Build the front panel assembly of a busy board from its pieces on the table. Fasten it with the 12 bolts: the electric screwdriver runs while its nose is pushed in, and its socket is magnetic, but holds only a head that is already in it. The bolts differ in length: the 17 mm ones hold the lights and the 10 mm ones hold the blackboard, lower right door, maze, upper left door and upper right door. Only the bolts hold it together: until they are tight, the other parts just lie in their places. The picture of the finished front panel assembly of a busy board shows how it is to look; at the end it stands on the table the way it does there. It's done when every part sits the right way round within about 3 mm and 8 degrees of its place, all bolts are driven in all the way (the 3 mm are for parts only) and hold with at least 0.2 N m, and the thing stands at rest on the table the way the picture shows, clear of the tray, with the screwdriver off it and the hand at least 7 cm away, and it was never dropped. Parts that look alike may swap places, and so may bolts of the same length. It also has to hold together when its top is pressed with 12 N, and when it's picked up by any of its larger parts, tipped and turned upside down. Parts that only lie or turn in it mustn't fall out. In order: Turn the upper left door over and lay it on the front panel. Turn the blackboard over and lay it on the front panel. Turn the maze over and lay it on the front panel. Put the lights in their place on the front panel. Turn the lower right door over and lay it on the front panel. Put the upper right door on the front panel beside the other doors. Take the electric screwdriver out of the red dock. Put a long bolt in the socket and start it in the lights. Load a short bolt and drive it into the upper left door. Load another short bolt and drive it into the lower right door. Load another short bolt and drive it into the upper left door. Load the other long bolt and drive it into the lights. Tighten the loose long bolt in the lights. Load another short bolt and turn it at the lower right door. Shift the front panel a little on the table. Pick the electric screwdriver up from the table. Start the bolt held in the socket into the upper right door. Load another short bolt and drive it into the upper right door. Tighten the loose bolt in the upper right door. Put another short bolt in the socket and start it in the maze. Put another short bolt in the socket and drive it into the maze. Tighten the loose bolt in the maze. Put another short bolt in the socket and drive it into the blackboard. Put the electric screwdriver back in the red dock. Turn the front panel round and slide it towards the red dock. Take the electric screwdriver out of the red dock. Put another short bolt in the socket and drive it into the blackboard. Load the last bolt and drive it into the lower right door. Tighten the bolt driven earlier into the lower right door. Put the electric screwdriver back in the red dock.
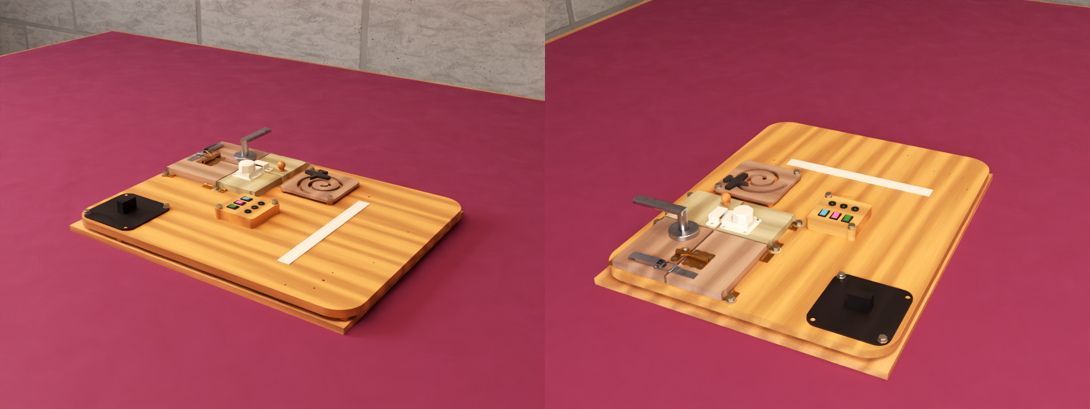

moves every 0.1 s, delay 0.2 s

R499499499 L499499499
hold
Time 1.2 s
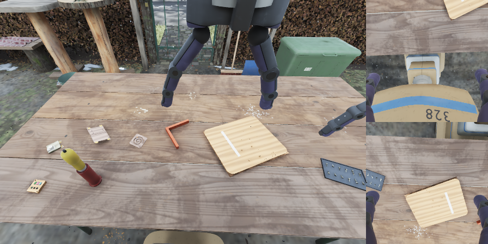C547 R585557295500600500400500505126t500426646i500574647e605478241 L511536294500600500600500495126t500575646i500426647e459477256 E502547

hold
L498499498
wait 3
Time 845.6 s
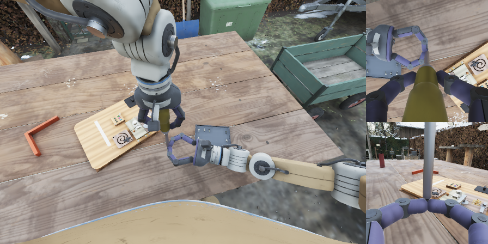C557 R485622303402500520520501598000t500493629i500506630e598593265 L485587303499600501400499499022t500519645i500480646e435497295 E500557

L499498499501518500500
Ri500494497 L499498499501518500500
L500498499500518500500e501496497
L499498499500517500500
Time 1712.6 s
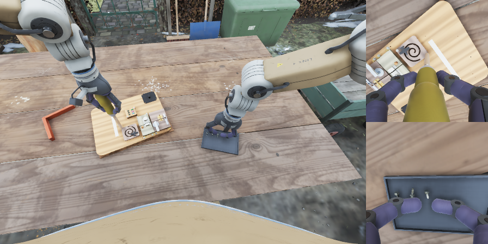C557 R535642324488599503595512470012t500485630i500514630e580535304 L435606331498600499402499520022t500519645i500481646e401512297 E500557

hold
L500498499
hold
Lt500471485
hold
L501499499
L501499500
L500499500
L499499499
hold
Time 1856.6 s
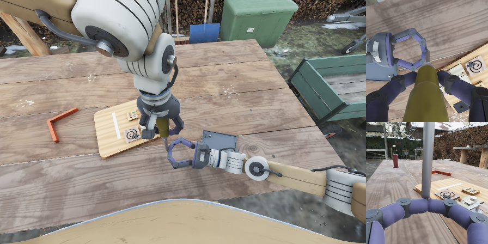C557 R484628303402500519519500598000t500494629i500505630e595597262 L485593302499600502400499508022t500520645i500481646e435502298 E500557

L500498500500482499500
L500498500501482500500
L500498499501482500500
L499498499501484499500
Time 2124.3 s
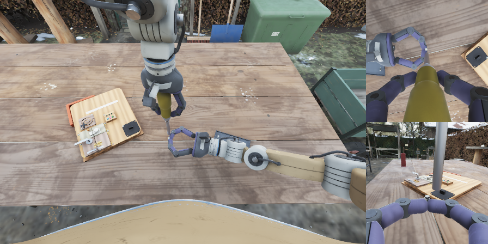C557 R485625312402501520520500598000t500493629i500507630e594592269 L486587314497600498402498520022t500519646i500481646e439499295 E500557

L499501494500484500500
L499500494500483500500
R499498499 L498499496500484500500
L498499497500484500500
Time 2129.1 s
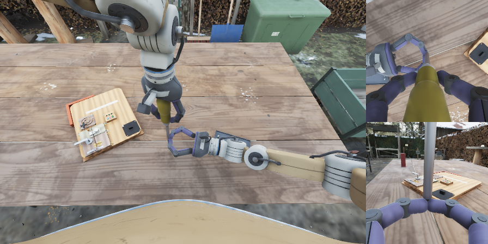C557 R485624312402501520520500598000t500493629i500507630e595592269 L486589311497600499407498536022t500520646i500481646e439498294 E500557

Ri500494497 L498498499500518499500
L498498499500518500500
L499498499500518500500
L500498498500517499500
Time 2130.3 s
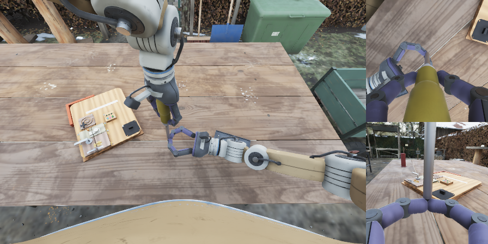C557 R485624312402501520520500598000t500493629i500507630e595592269 L486589311498600500423498564022t500520646i500481646e440495293 E500557

L500498499500482499500
L499498499500482499500
L498499499500482500500
L499499499500483500500
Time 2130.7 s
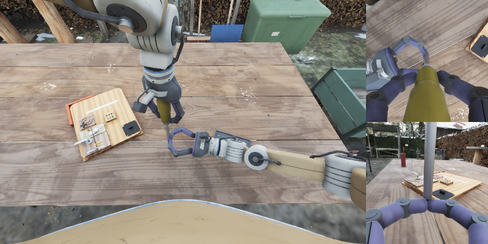C557 R485624312402501520520500598000t500493629i500507630e595592269 L486589311498600499411498545022t500520646i500481646e439497294 E500557

L499498498500482500500
L499498498500483500500
L499499498500483500500e500502501
L500499499500483499500
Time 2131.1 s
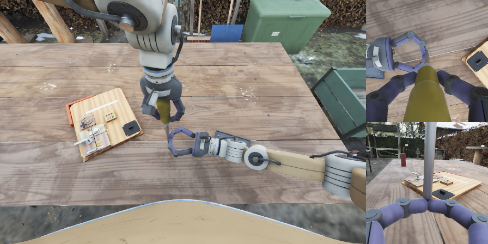C557 R484624311402501520520500598000t500493629i500507630e595592269 L486589311498600498401498516022t500520646i500481646e438498295 E500557

L500498499500482500500
L500498499500482500500
L500498499500483500500
L499498499500483499500
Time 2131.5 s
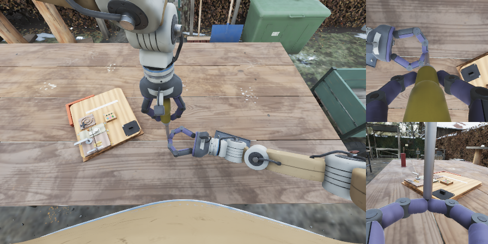C557 R485624311402501520520500598000t500493629i500507630e595592269 L486589311498600498400498492022t500520646i500481646e438499296 E500557

L499499499500482499500
L499499499500485500500
hold
L499498499
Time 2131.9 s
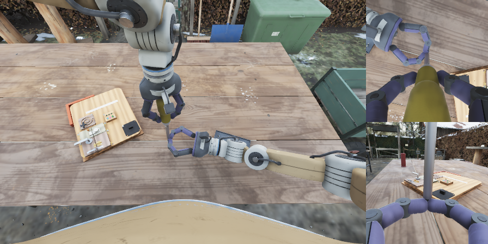C557 R485624312402501520520500598000t500493629i500507630e595592269 L486589311499600497407498463022t500520646i500481646e437501297 E500557

L499497498
hold
L499497499
L499497499
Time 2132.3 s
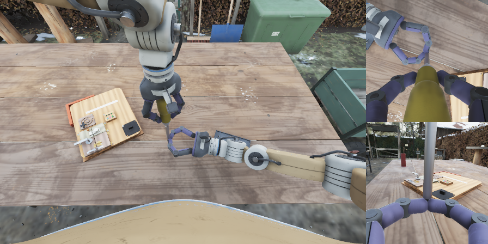C557 R485624311402501520520500598000t500493629i500507630e595592269 L486589311499600497408498461022t500520646i500481646e437501297 E500557

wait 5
L499498499
hold
L499499500
L499499499
hold
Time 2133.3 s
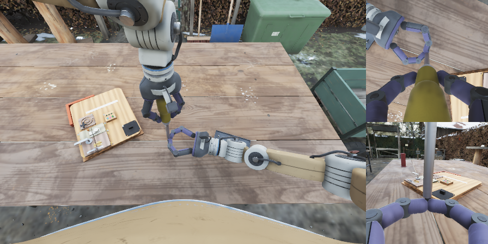C557 R485624312402501520520500598000t500493629i500507630e595592269 L486588311499600497408498461022t500520646i500481646e437501297 E500557

L499498497
hold
hold
L498499499
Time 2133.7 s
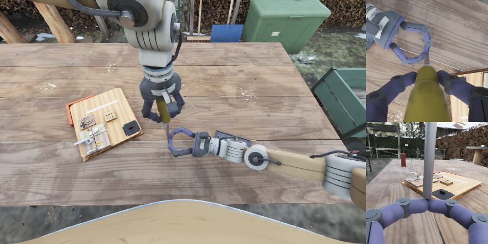C557 R485624311402501520520500598000t500493629i500507630e595592269 L486589311499600497408498461022t500520646i500481646e437501297 E500557

L498499500
hold
L500498499
L500498498
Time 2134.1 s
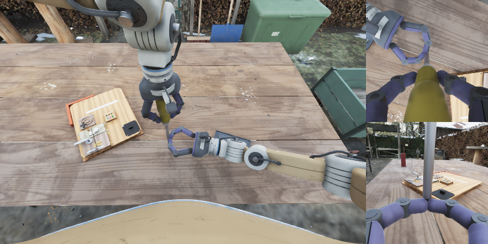C557 R485624312402501520520500598000t500493629i500507630e595592269 L485589311499600497408498461022t500519646i500481646e437502297 E500557

hold
hold
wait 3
L499499499500502500500
L499499499500508500500
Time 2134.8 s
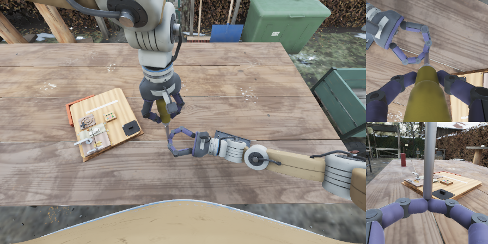C557 R485624311402501520520500598000t500493629i500507630e595592269 L486589311499600497408498461022t500520646i500481646e437502297 E500557

L499498498500515500500e503495497
L499498498500518500500
L499498498500518500500
L499498499500518500500
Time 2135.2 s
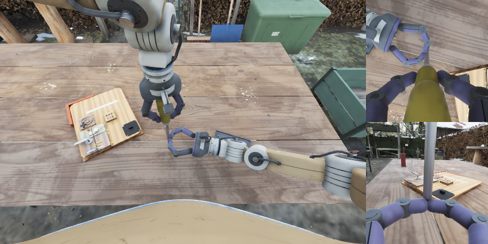C557 R485624311402501520520500598000t500493629i500507630e595592269 L486589311498600498404498472022t500519646i500481646e437501297 E500557

L499498499500518500500
L499499499500517500500
L499499498500518500500
L499498498500518500500
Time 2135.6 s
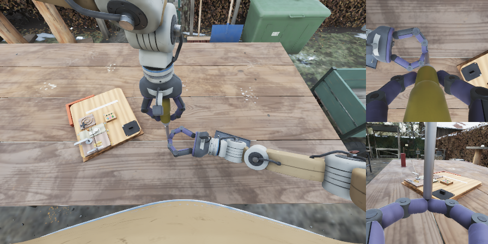C557 R485624312402501520520500598000t500493629i500507630e595592269 L486589311498600498400498498022t500520646i500481646e438499296 E500557

L499498499500518500500
L500498499500517500500
Rt500506495 L500498499500517500500
L499498499500518500500e503495497
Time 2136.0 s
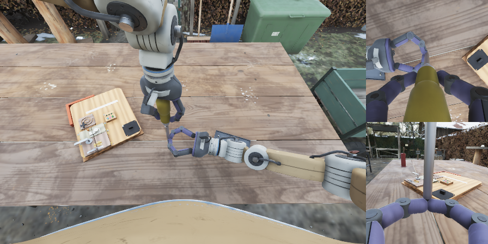C557 R484624312402501520520500598000t500493629i500507630e595592269 L486589311498600498403498526022t500519646i500481646e438498295 E500557

L499498499500518500500
L499498499500517499500
L498498499500517499500
L499498499501517500500
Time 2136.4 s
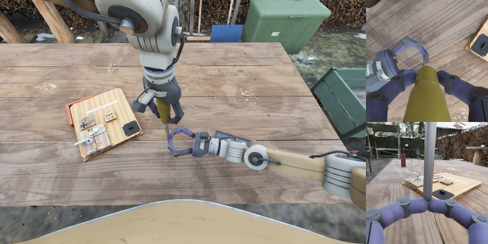C557 R485624312402501520520500598000t500493629i500507630e594592269 L486589311497600499412498547022t500520646i500481646e440496294 E500557

L499498498501518500500
L499498498500518500500
L499498499500513500500
L500498499500500500500
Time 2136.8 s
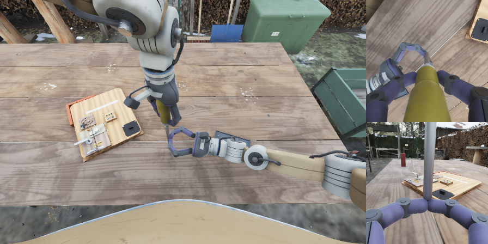C557 R485624312402501520520500598000t500493629i500507630e595592269 L486589311497600500427498569022t500520646i500481646e440495293 E500557

L500498498500487500500e500501500
L500498499500482499500
L500498499500482499500
L499498499500482500500
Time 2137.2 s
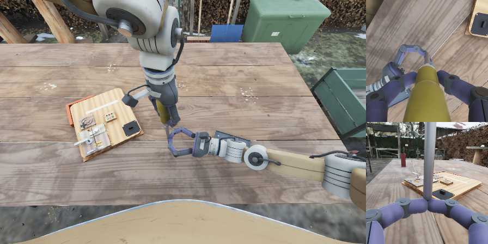C557 R485624312402501520520500598000t500493629i500507630e595592269 L486589311497600500431498573022t500520646i500481646e440495293 E500557

L499498499500482500500
Ri500494498 L500498499500482500500
L499498499500482500500
L499498499500483499500
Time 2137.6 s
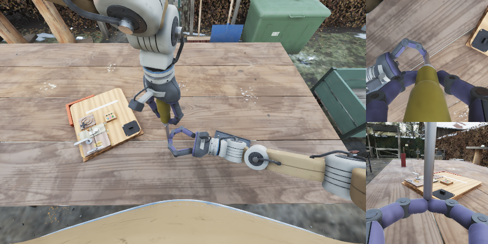C557 R485624312402501520520500598000t500494629i500507630e595592269 L486589311497600499416498555022t500520646i500481646e439496294 E500557

L499498499500482499500
L499498498500482500500
L499498498500482500500e500501501
Ri500494497 L499498498500482500500
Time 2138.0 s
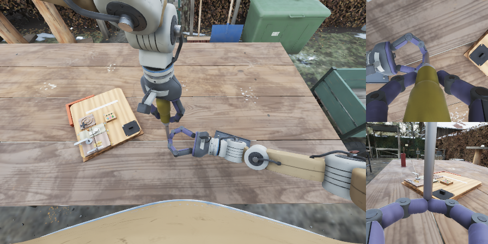C557 R485624312402501520520500598000t500494629i500507630e595592269 L486589312498600498404498527022t500520646i500481646e438498295 E500557

L499498498500483500500
L499498499500482500500
L500498499500482500500
L500498499500482500500
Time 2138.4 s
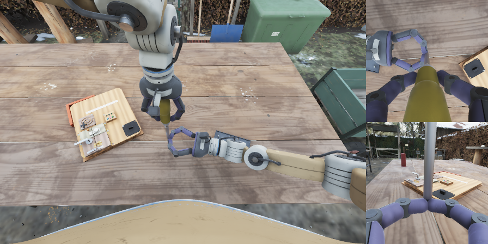C557 R485624311402501520520500598000t500493629i500507631e595592269 L486589311498600498400498501022t500520646i500481646e438499296 E500557

L499498499500482500500
L499498499500482500500
L499498499500485500500
L499498499500492500500t500471486
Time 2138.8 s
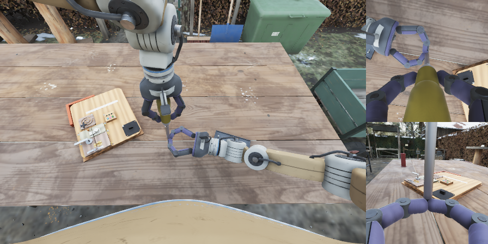C557 R485624312402501520520500598000t500494629i500507631e595592269 L486589311498600498404498474022t500520646i500481646e437501297 E500557

Rt500503499i500492495 L499498498
hold
L499497499
L499497499
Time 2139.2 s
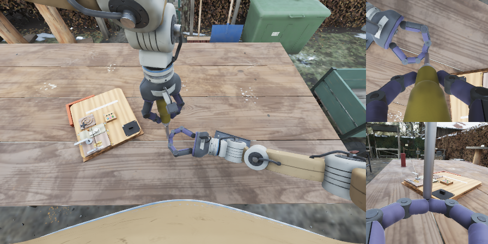C557 R485624312402501520520500598000t500495628i500506630e595592269 L486589311498600498408498461022t500520646i500481646e437502297 E500557

Rt500504498 L499497499
hold
hold
hold
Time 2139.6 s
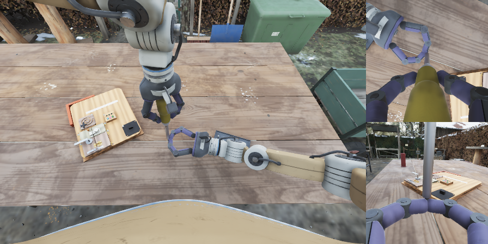C557 R485624312402501520520500598000t500495629i500505630e595592269 L486589311498600497408497461022t500520646i500481646e437502297 E500557

hold
hold
hold
L499497498
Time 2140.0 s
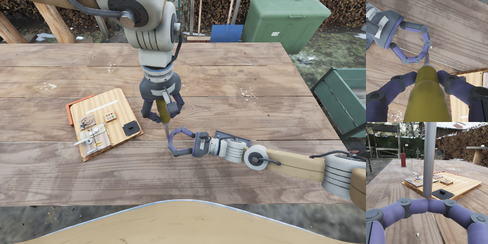C557 R485624312402501520520500598000t500495629i500505630e595592269 L485589311498600497408498461022t500520646i500481646e437501297 E500557

L499498499
hold
hold
hold
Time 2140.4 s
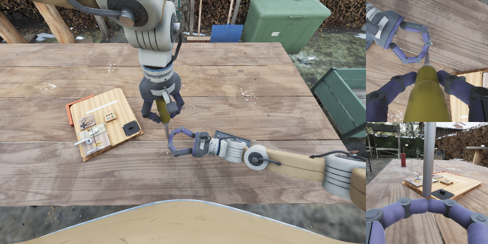C557 R485624312402501520520500598000t500495629i500505630e595592269 L485589311498600498408498461022t500520646i500481646e437501297 E500557

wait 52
R502498499t500507496i500488492 L499497498
R507497498501500499500t500513491i500480484 L499495498
R513497496503498496500t500512491i500481485 L497493499500501500500
R520497495507495492500t500505496i500489492 L493491499500502500500
R523497495511491488500t500493500i500505499 L485490499500505500500
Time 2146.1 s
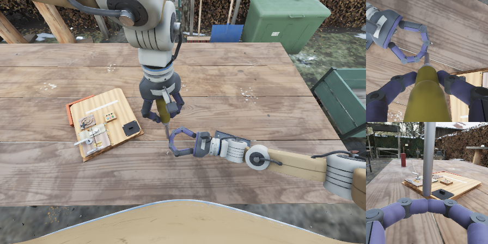C557 R486624311402501520520499598000t500495629i500505630e596592269 L485588311498600498408498461022t500520646i500481646e437501297 E500557

R523497494516486484500t500488502i500511501 L474491499500508500500
R521498494519483482500t500488502i500512501 L465494499500511500500
R520499494520481481500t500488502i500513502 L458496500500514500500
R520500494519480481500 L455498500500515500500
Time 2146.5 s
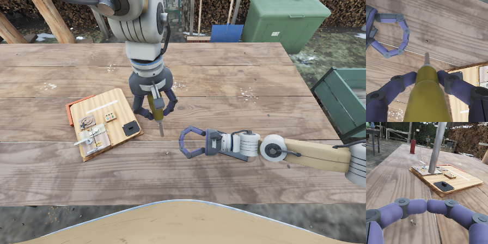C557 R495624309402516509506481598002t500490629i500508629e605582274 L479585312498600498405498468022t500520646i500481646e430499296 E500557

R521500494520478480500t500490501i500510500 L452498499500516500500e460496491
R520500494519477481500t500494500i500507500 L452499499500516500500
R520499494518477482500t500490501i500510500 L453498498500516500500
R520499494518475482500t500495499i500507500e488462524 L454498498499515500500
